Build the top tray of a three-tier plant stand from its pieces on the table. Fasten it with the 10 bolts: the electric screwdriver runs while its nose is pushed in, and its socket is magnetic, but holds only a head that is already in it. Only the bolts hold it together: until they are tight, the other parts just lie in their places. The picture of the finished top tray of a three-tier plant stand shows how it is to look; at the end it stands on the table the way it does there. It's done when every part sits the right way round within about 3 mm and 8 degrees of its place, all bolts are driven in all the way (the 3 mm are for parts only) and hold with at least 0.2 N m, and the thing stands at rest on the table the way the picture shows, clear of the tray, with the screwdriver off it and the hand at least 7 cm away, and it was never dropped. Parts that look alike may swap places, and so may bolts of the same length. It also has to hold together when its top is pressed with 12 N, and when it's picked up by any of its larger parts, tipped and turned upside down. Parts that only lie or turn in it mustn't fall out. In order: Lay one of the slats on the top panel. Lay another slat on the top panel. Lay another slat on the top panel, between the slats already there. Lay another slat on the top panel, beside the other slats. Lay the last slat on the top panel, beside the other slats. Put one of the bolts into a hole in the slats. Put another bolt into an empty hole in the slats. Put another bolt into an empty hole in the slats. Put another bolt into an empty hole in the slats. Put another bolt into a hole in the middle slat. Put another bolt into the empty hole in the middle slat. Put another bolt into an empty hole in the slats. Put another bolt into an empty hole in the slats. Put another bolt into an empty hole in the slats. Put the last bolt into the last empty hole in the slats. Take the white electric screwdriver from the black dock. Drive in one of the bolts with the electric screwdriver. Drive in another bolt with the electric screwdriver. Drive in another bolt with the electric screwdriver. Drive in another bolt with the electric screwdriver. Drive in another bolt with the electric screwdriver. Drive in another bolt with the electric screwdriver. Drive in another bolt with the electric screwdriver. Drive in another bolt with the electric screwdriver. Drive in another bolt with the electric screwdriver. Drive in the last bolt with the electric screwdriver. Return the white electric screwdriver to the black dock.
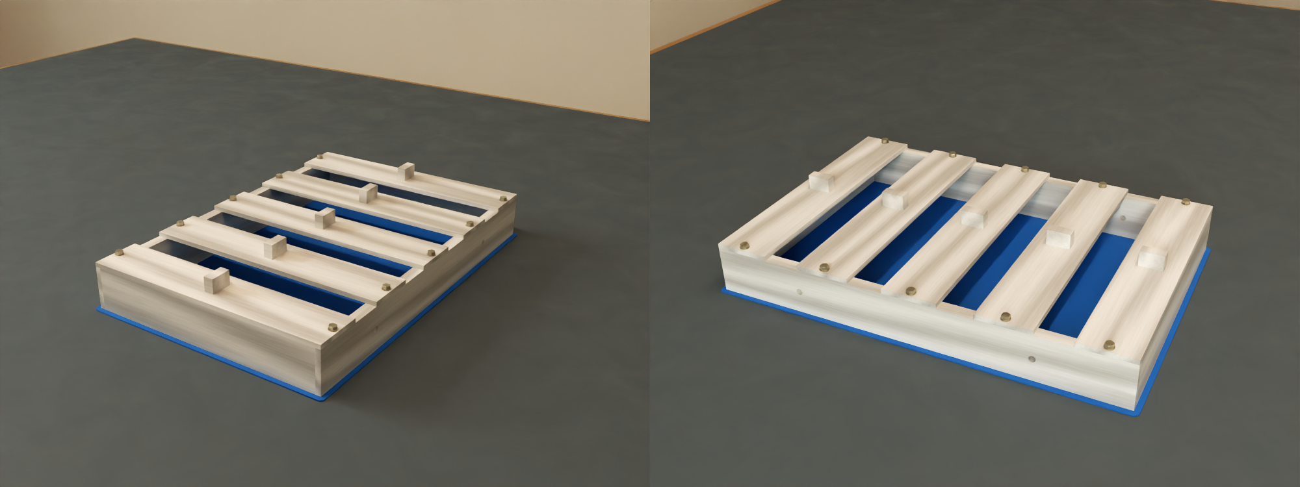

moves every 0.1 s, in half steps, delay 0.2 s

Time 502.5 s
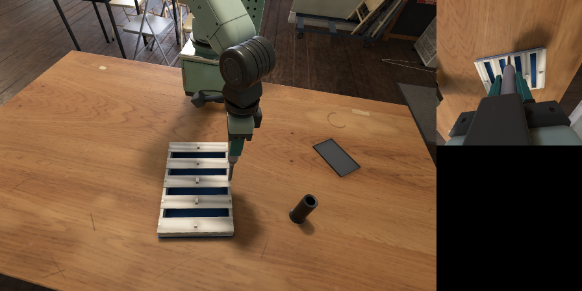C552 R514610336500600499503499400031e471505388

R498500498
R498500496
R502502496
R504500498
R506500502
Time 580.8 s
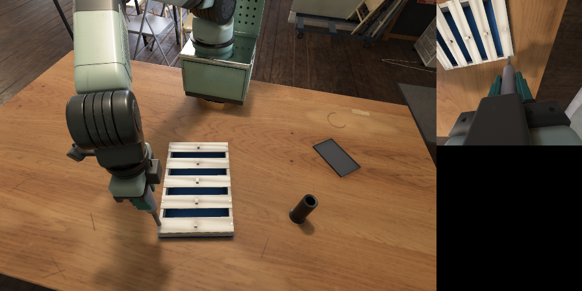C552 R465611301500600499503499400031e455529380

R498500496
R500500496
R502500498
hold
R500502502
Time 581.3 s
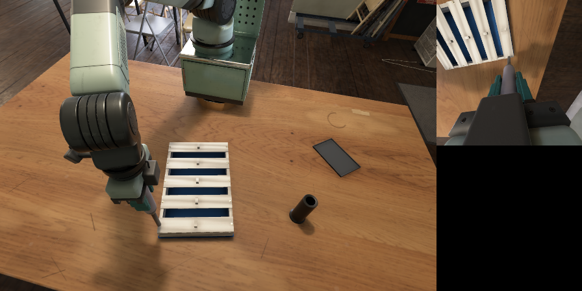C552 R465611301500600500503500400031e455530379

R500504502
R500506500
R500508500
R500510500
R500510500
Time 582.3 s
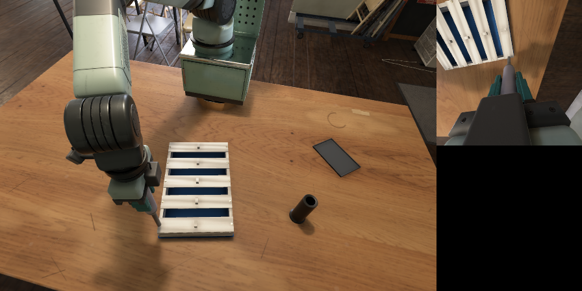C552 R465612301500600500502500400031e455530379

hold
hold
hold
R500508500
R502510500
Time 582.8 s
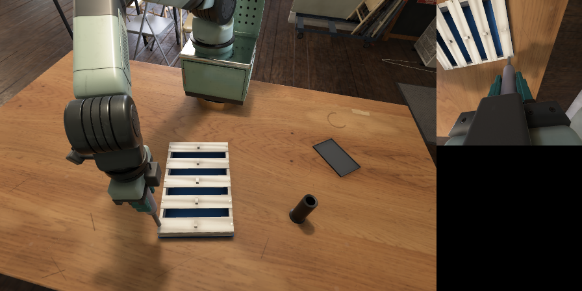C552 R465612301500600500502500400031e455530379

hold
hold
hold
hold
hold
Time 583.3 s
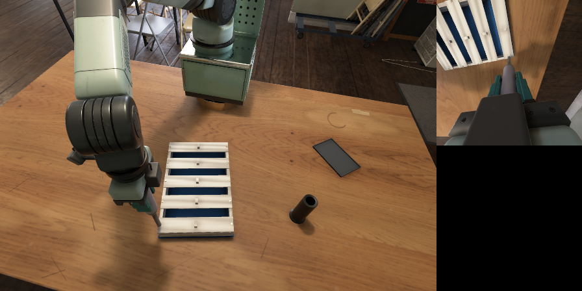C552 R465612301500600500502500400031e455530378

R502510500
hold
hold
hold
R500508500
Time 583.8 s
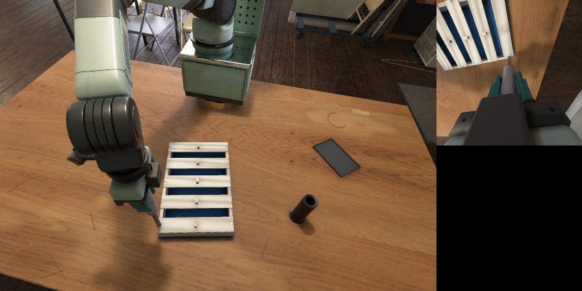C552 R465612301500600500502500400031e455530378

hold
hold
hold
hold
R502510500
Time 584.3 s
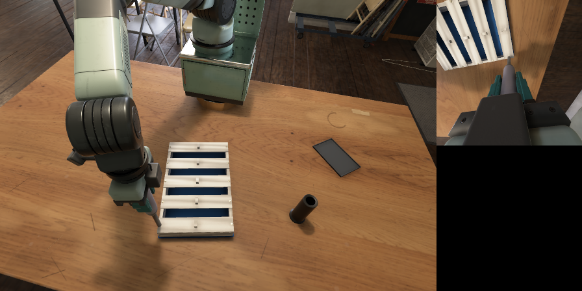C552 R465612301500600500502500400031e455530378

hold
hold
hold
hold
hold
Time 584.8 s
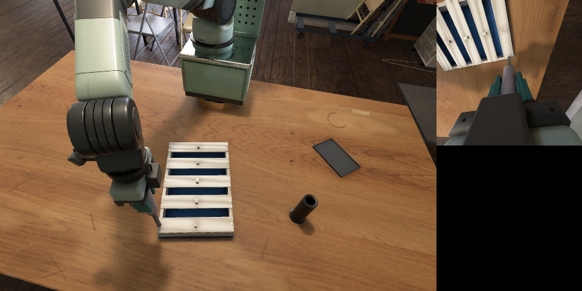C552 R465613301500600500502500400031e455530378

hold
hold
hold
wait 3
R500490500
R500464500
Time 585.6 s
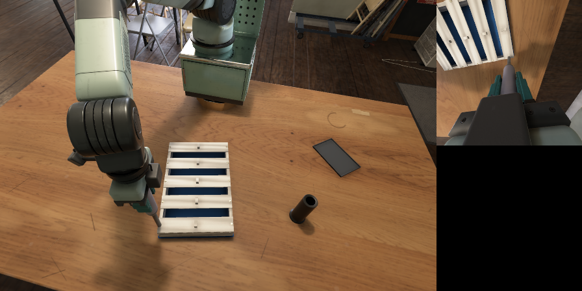C552 R465613301500600500502500400031e455530378

R500458500
R502470500
hold
hold
hold
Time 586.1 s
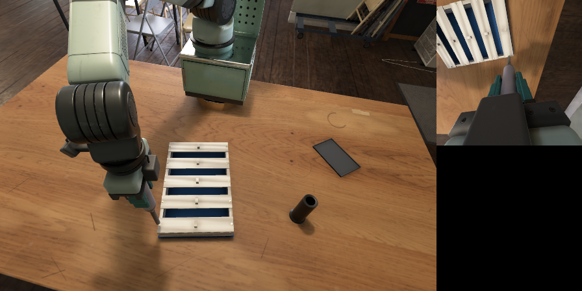C552 R465607301500600499503499400031e456527380

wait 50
R504498498
R512496498
R528492494
R544488490e518504488
R566484483
R582480481
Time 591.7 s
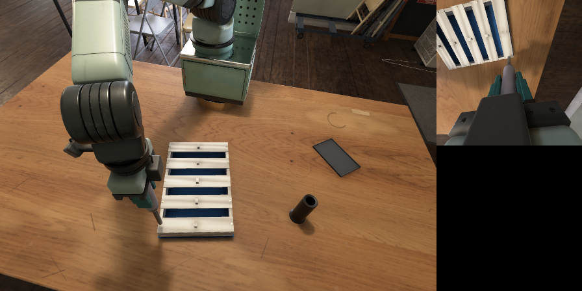C552 R471605300500600499503499400031e458527378

R600476477
R604478477
R606478479
R608476483
R606476489
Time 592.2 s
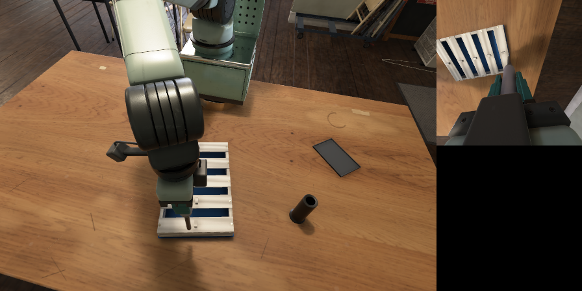C552 R492601295500600499502499400031e473527372

R608476495
R606476503
R606474511e554498494
R606476521
R602478527
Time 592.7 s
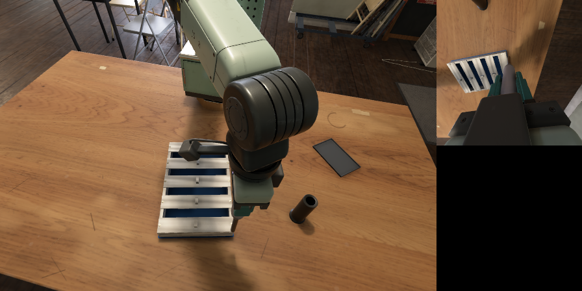C552 R522594294500600499502499400031e489527369

R604476535
R598476541
R598474545
R592476543
R584478539
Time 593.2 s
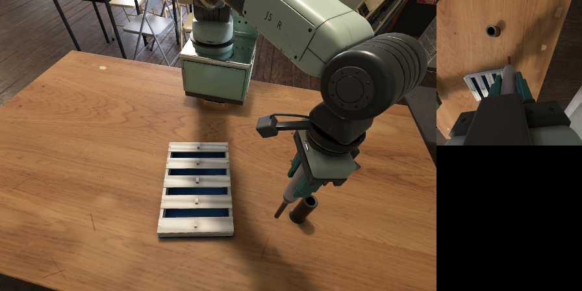C552 R548589304500600499502499400031e501523371

R570486533
R554492526
R540500518
R522506510
R510512504
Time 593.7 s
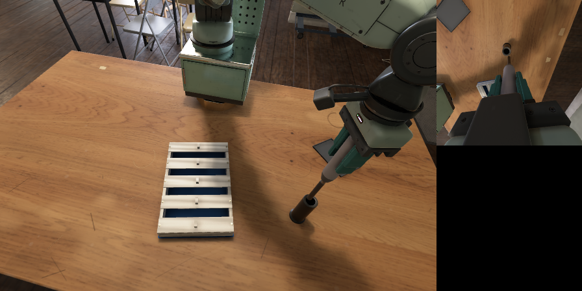C552 R564586312500600499502499400031e510520373

R502510500
R498506500
hold
hold
hold
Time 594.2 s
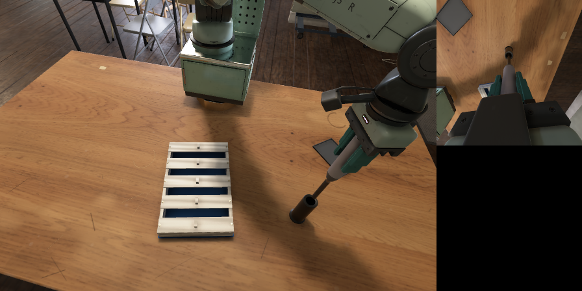C552 R566588312500600499502499400031e511521373

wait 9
R500502500
R500512500
R500528500
R500544500
R500558500e492526484
R500568500
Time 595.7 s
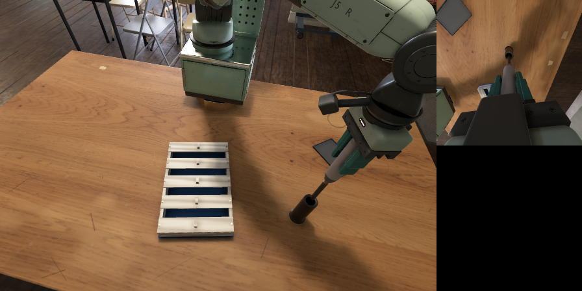C552 R566594312500600499503499400031e510523372

R500572500
R500572502
R500566502
R502556500
R502538500
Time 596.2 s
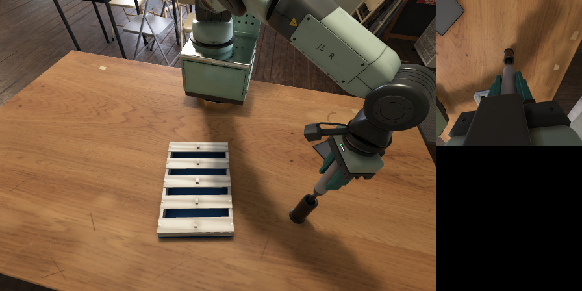C552 R565612312500600499502499400031e510530368

R500524500
R498516500
R498514500
R500512500
R500510498
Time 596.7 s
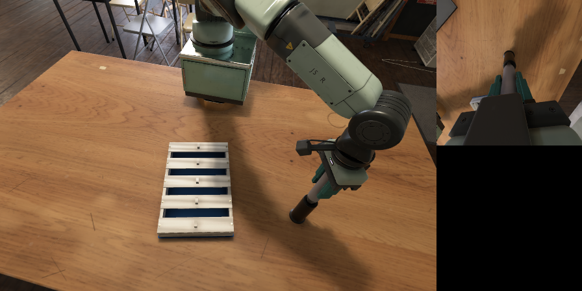C552 R566619312500600499503499400031e510533366

R500508500
hold
hold
hold
hold
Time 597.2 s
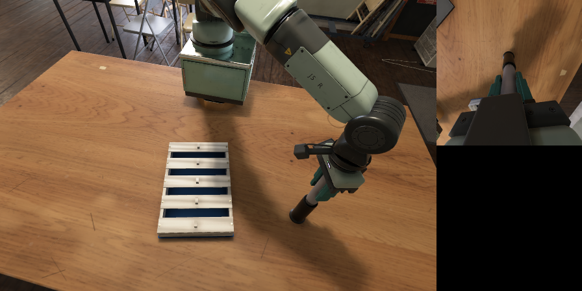C552 R566621312500600499503499400031e510534366

hold
R498502502502500500518
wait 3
R500500500
hold
R502496500
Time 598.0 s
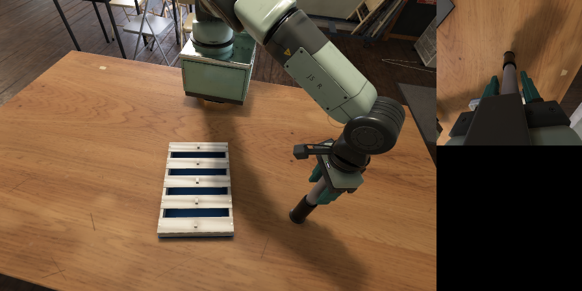C552 R565621312500600499503499400049e510534366

R500488500
R500474500
R500456498
R500438500
R500426500
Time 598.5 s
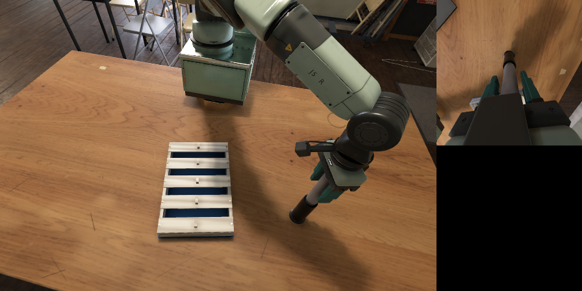C552 R566616312500600499502499400049e510532367

R500420500
R500432500
R500448502
R500466500
R500478500
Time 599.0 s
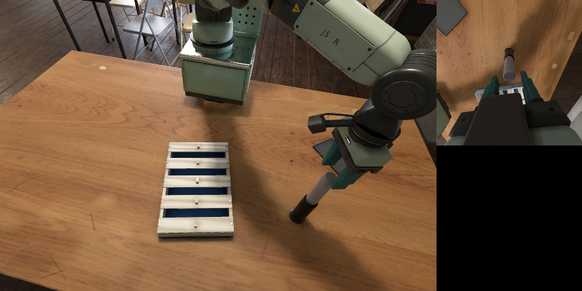C552 R565598312500600499503499400049e510524371

hold
hold
hold
hold
hold
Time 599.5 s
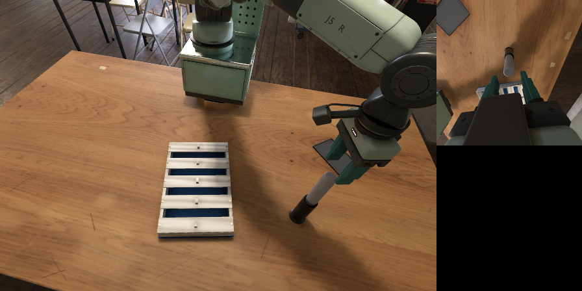C552 R565596312500600499503499400049e510523371

hold
hold
hold
hold
hold
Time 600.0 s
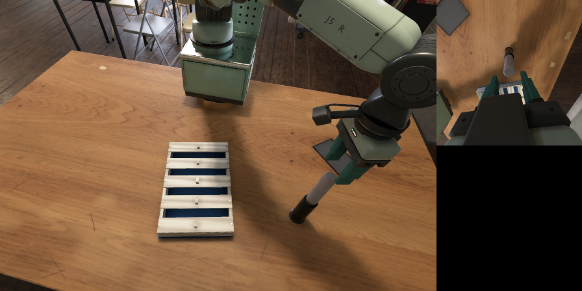C552 R565596312500600499502499400049e510523371

done
